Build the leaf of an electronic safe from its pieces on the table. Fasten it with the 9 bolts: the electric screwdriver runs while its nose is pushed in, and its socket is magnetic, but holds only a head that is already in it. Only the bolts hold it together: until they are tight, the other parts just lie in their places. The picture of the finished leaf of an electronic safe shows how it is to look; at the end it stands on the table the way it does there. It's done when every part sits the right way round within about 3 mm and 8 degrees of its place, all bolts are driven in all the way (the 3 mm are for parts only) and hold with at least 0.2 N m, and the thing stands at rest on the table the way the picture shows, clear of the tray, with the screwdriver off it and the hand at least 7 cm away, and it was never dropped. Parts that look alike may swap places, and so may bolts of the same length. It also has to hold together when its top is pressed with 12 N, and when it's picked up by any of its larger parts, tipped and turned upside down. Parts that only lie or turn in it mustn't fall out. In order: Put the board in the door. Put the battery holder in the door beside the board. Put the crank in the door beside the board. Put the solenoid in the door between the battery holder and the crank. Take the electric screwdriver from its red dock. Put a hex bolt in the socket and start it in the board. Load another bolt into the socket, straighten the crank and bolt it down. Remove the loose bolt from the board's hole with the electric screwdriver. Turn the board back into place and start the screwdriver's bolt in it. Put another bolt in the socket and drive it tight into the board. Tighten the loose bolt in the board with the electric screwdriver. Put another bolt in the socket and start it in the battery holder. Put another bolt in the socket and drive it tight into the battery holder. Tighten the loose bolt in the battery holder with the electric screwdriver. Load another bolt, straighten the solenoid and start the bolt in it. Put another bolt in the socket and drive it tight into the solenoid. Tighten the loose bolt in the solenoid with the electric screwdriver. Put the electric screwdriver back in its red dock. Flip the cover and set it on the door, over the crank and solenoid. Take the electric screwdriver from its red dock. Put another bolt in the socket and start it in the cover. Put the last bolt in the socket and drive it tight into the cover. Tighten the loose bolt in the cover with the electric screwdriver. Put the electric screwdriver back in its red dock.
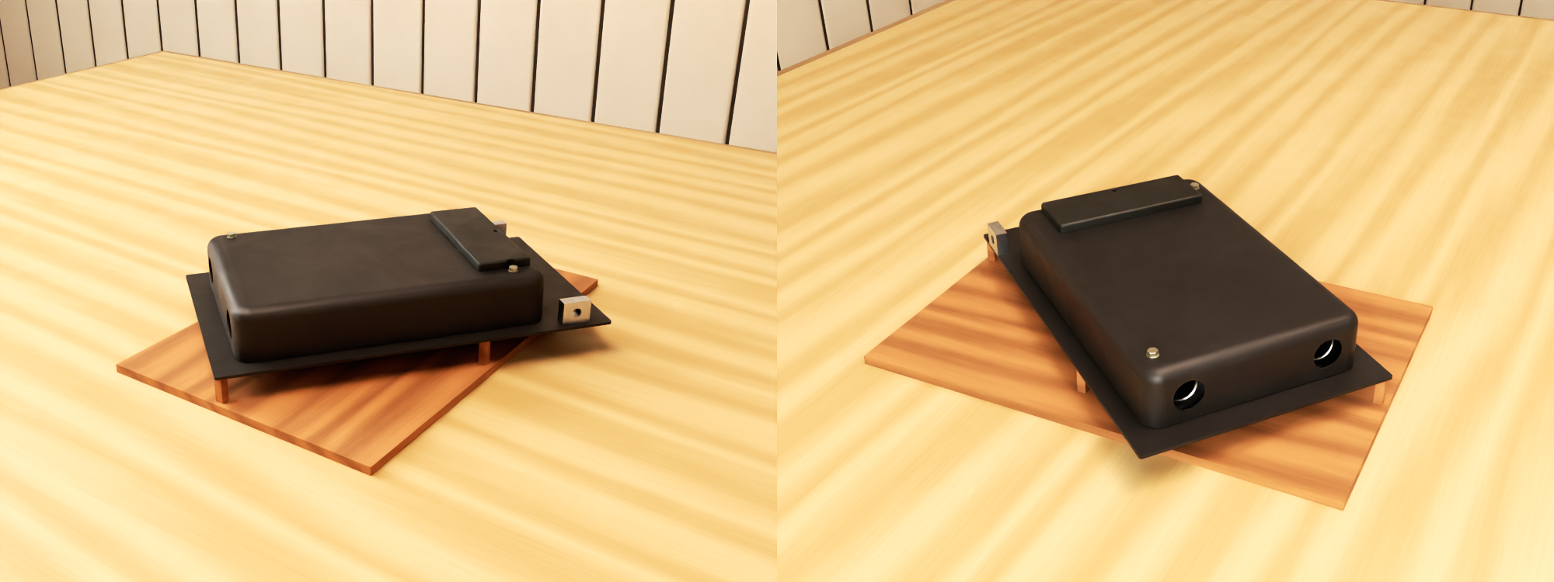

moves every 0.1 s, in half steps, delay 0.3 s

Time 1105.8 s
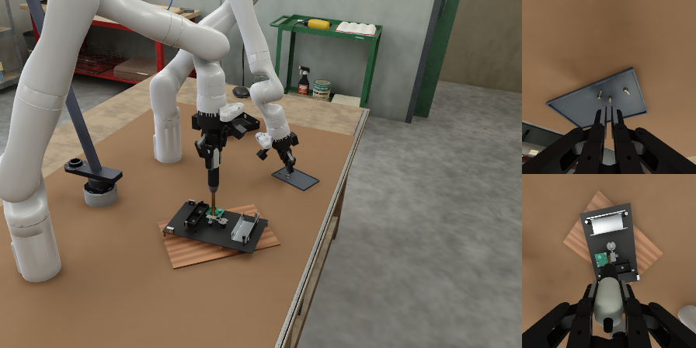C531 R477653513503600500456501410030e412543476 L537702595532594513460501591006e490557612

hold
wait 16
R498496500
R498494500
hold
R500498500
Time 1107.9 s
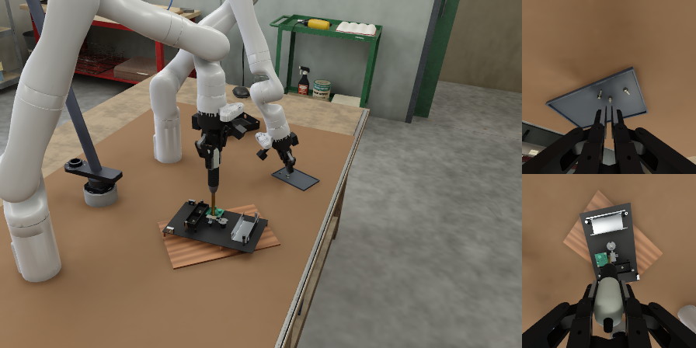C531 R477653513503600500456501410030e412543476 L537702595532594513460501591006e490557612

R500502500
hold
R500504500
R500502500
R500504500
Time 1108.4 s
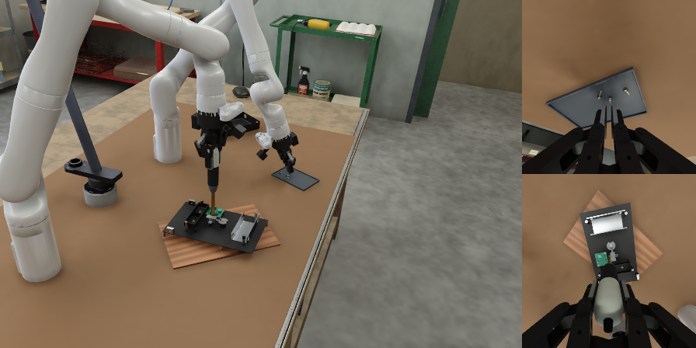C531 R476653513503600500456501410030e412543476 L537702595532594513460501591006e490557612

R500502500
R500502500
R500502500
R502504500
hold
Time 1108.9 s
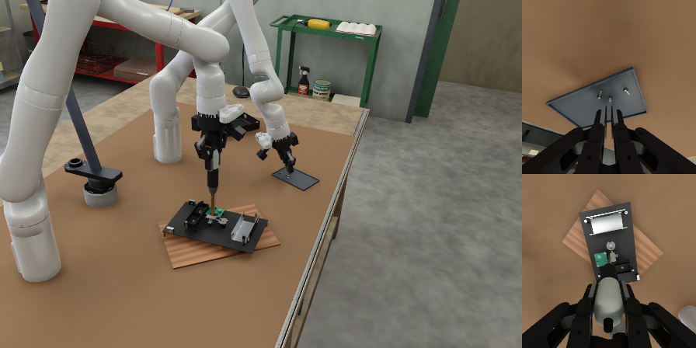C531 R476654513502600500456501410030e413543476 L537702595532594513460501591006e490557612

R500498500
hold
hold
hold
hold
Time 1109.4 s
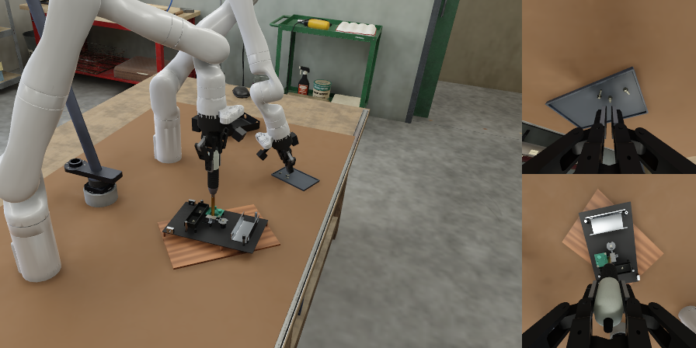C531 R476655513502600500456501410030e413543476 L537702595532594513460501591006e490557612

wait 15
R502502500
R502506500
R502510498
R500512498
R500514498
hold
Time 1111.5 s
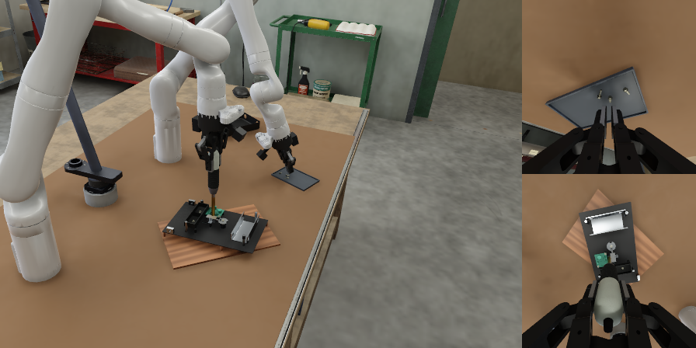C531 R477655513502600500456501410030e413543477 L537702595532594513460501591006e490557612

hold
hold
hold
R496516499
hold
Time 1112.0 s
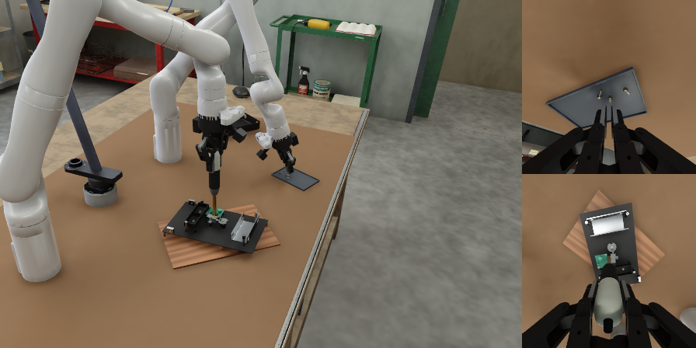C531 R477655513504600501456502410031e413543476 L537702595532594513460501591006e490557612

hold
hold
hold
hold
hold
R496500499
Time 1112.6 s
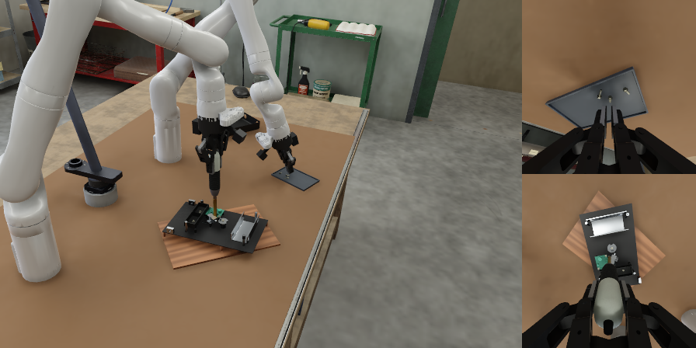C531 R477656513504600500456502410031e413543477 L537702595532594513460501591006e490557612

R496498499
R496496499
R498494500
hold
hold
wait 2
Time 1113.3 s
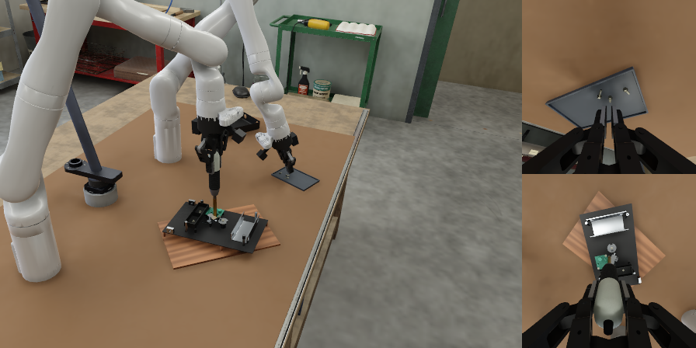C531 R477656513505600500456502410031e412543476 L537702595532594513460501591006e490557612

hold
hold
hold
hold
hold
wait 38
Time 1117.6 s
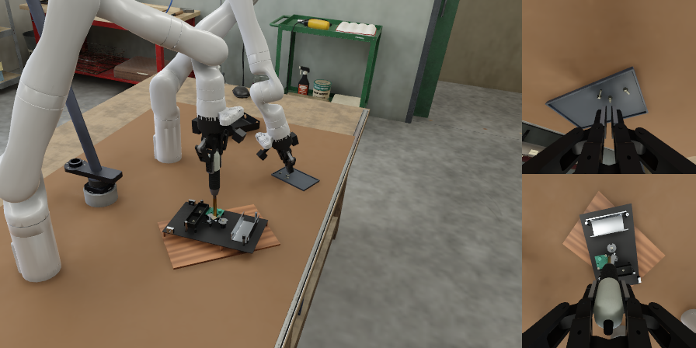C531 R477656513504600500456502410031e413543476 L537702595532594513460501591006e490557612

hold
hold
hold
hold
hold
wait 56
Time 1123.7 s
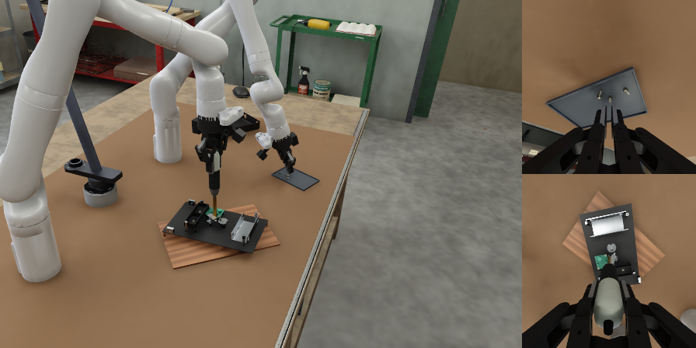C531 R477656513504600500456502410031e413543476 L537702595532594513460501591006e490557612

hold
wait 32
R500496500
R502496500
hold
R502498500
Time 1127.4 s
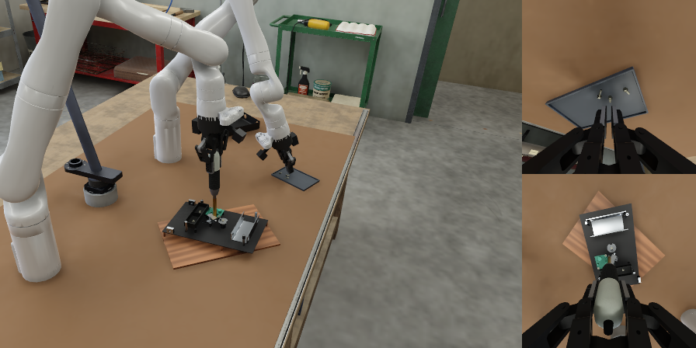C531 R477656513504600500456502410031e413543476 L537702595532594513460501591006e490557612

hold
hold
hold
hold
hold
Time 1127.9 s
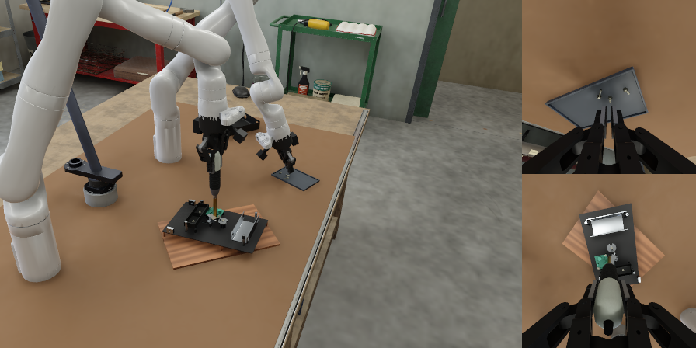C531 R478656513503600500456502410031e414543477 L537702595532594513460501591006e490557612

hold
hold
hold
hold
hold
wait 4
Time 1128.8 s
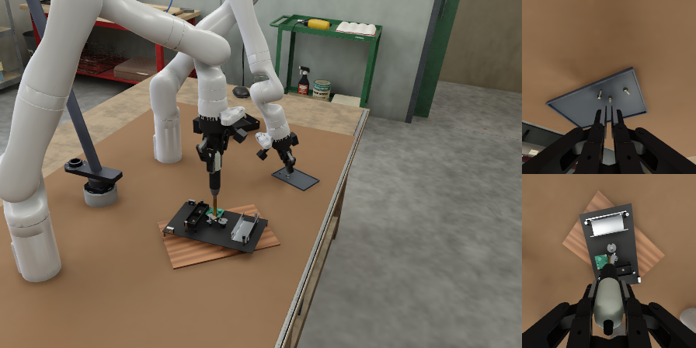C531 R478656513503600500456502410031e414543477 L537702595532594513460501591006e490557612

hold
hold
hold
hold
hold
hold
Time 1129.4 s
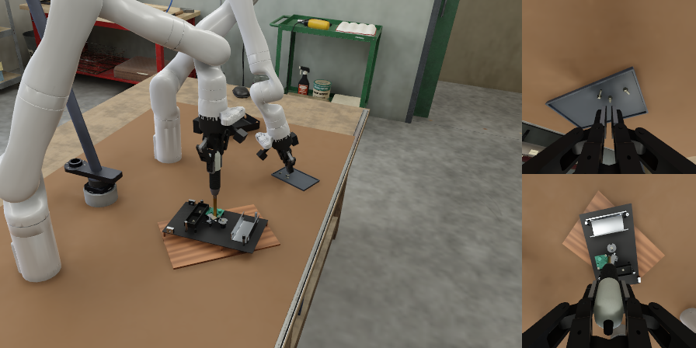C531 R478656513503600500456502410031e414543477 L537702595532594513460501591006e490557612

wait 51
R502498500
hold
hold
R500496500
hold
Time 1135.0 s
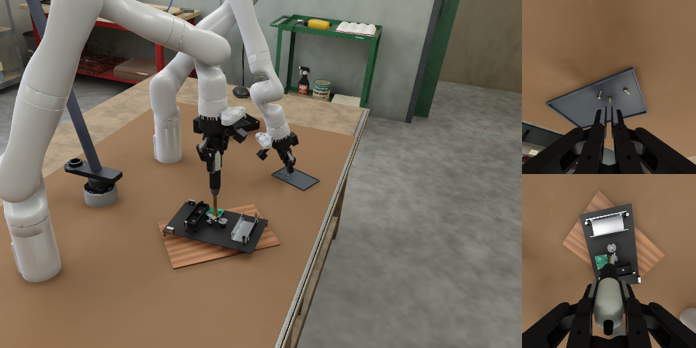C531 R478656513503600500456501410031e414544477 L537702595532594513460501591006e490557612

R500494500
hold
R500494500
hold
hold
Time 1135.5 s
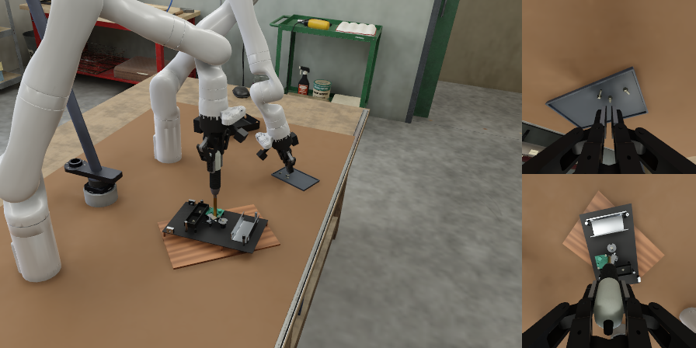C531 R478655513503600500456501410031e414544477 L537702595532594513460501591006e490557612

R500496502
hold
hold
hold
hold
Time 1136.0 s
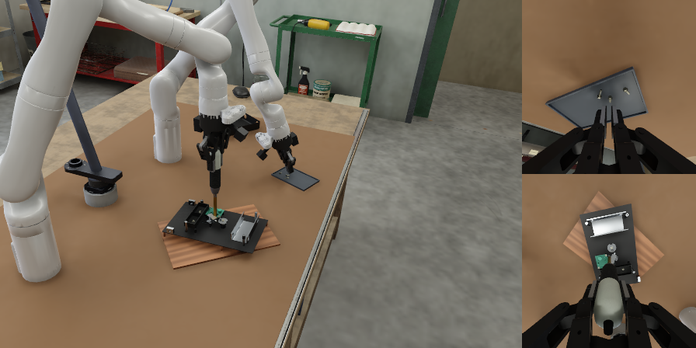C531 R478655513503600500455501410031e414544477 L537702595532594513460501591006e490557612

hold
hold
hold
hold
hold
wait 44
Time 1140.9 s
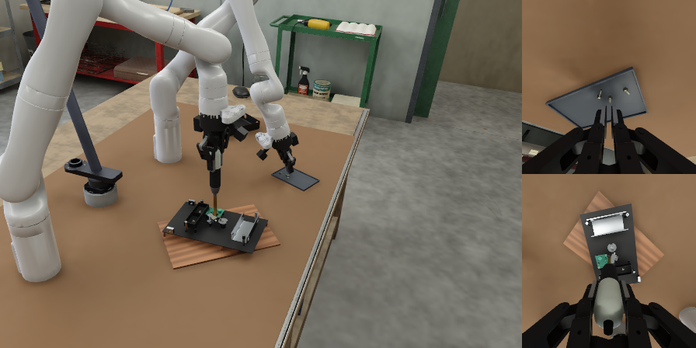C531 R478655513503600500456501410031e414544477 L537702595532594513460501591006e490557612

hold
hold
hold
hold
hold
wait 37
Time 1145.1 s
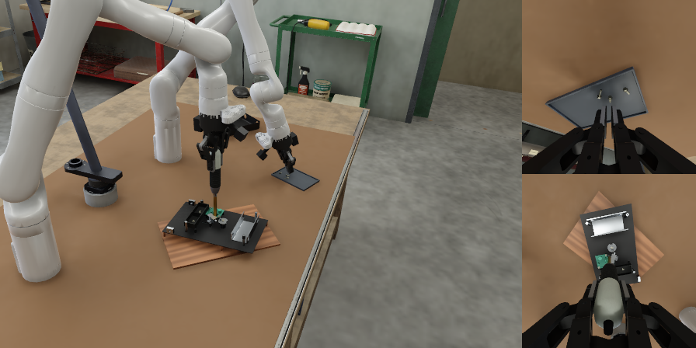C531 R478655513503600500456501410031e414544477 L537702595532594513460501591006e490557612

hold
R500496498
hold
R498496498
R498496500
hold
R500496502
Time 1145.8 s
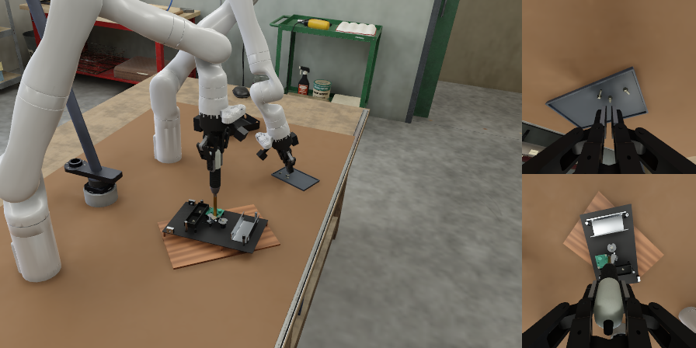C531 R478654513503600500456501410031e413543476 L537702595532594513460501591006e490557612

R502496500
R500496500
R500496500
R500496500
R500494500
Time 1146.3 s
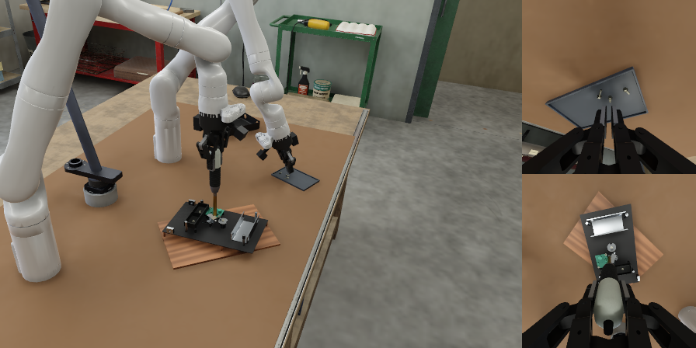C531 R478654513503600500456501410031e413543476 L537702595532594513460501591006e490557612

R500494500
R500494500
R500492500
R500490500
R500486500
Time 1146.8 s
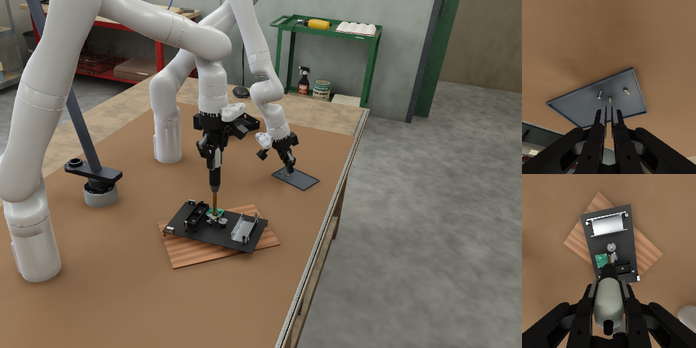C531 R478653513503600500456501410031e413543476 L537702595532594513460501591006e490557612

R500484500
R500480500
R500480500
R500482500
R502484500
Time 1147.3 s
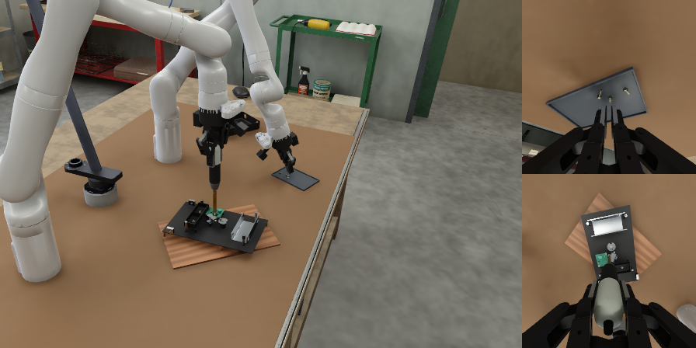C531 R478650513503600500456501410031e412543476 L537702595532594513460501591006e490557612

R500488500
hold
hold
hold
hold
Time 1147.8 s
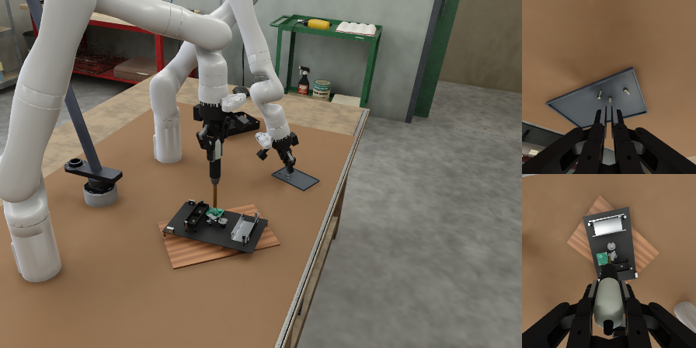C531 R478647513503600500456501410031e411542476 L537702595532594513460501591006e490557612

hold
hold
hold
hold
hold
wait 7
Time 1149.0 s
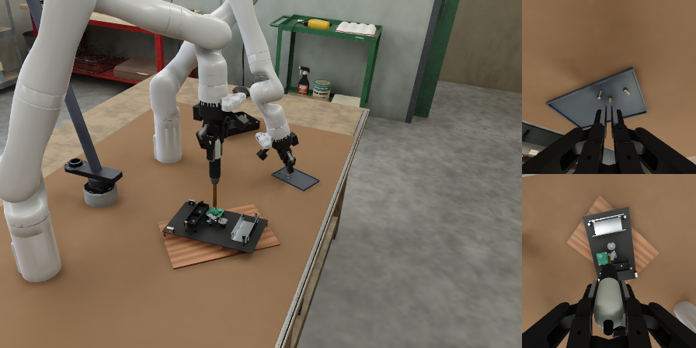C531 R478647513503600500456501410031e411542476 L537702595532594513460501591006e490557612

hold
hold
hold
hold
hold
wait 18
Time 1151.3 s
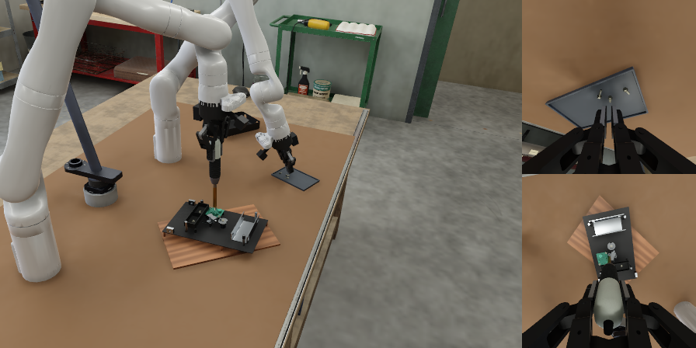C531 R478646513503600500456501410031e411542476 L537702595532594513460501591006e490557612

hold
hold
hold
hold
hold
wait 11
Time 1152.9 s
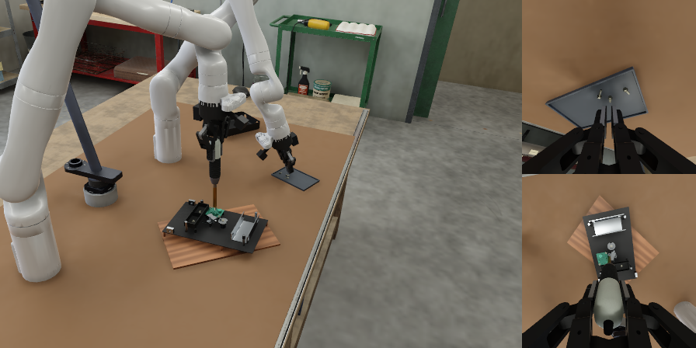C531 R478646513503600500456501410031e411542476 L537702595532594513460501591006e490557612

hold
hold
hold
hold
hold
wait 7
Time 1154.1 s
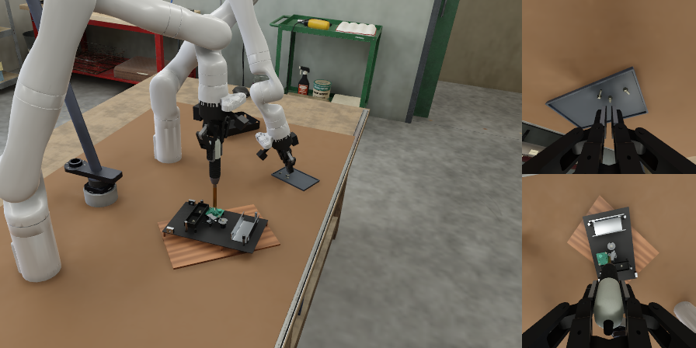C531 R478646513503600500456501410031e411542476 L537702595532594513460501591006e490557612

hold
hold
hold
hold
hold
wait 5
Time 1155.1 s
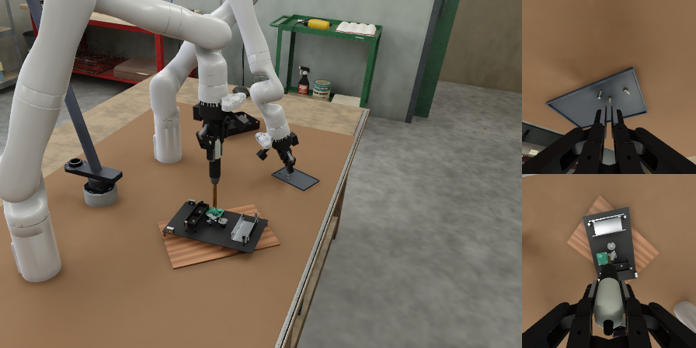C531 R478646513503600500456501410031e411542476 L537702595532594513460501591006e490557612

hold
hold
hold
hold
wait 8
L500498500
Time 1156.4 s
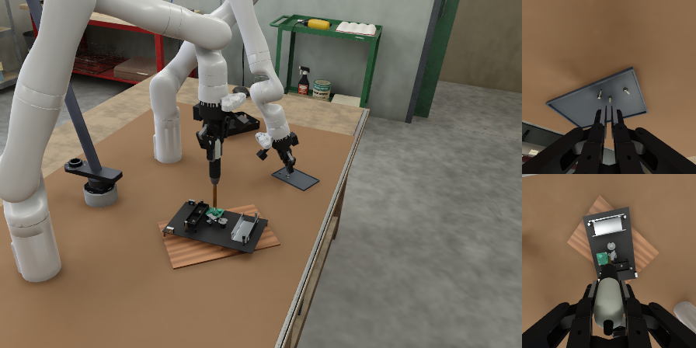C531 R478646513503600500456501410031e411542476 L537702595532594513460501591006e490557612

R499492496 L500490500
R497486490 L500478500
R494480473 L500456498
R486478456 L497438496500496500518
R476480434 L490432485500488502500
R474480420 L478440471497480504500
R470486409 L462456451497468506500
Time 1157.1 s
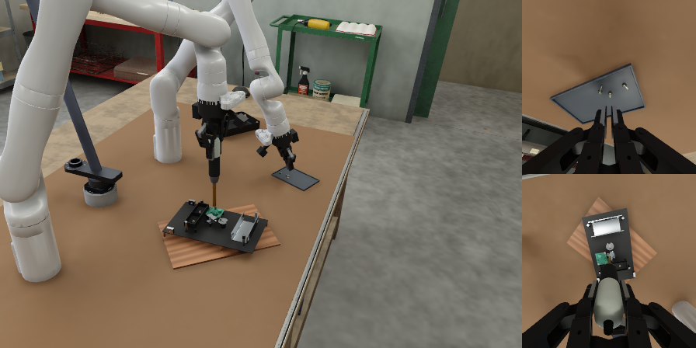C531 R477644511503600500456501410031e409541474 L537697595532594513460501591006e486554614

R470486409500500502500 L448474433495456507500
R468488407 L440488419495448509500
R470488405 L440492417495444509500
R468488405500502502500 L437496415493444507500
R468488407 L437496415493444507500
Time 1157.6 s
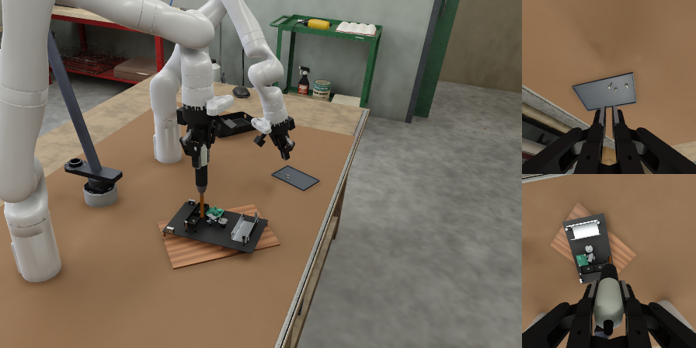C531 R470640490503600501456502410031e397537466 L530684585526595517440502580019e478549613

R470488407500500502500 L437496415491444507500
R472490409 L438496417491444505500
R475490416 L438496419492446503500
R476492426 L440494419490446503500
R483492447 L442494418490446503500e474500456
